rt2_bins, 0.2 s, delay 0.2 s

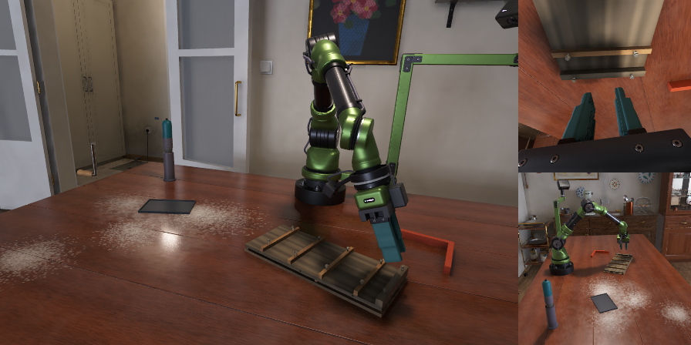R 475 194 90, 12 40 -91, -97 23 -2, 30. Camera 1030 119 371, -91 -30 -27, -32 95 3

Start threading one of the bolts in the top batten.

0 118 135 116 102 134 139 174
